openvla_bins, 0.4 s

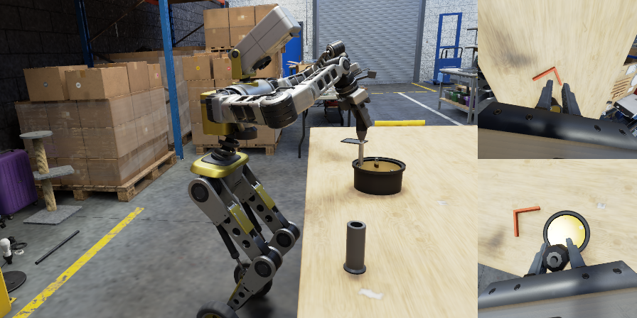R 415 -122 1175, 53 77 35, 23 27 -94, 34. L 490 -267 1487, 43 90 7, 79 -34 -52, 19. Base. Camera 467, -6 -96 -28

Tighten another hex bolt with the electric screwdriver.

128 128 128 128 128 128 55 128 128 128 128 128 128 43 128 128 128
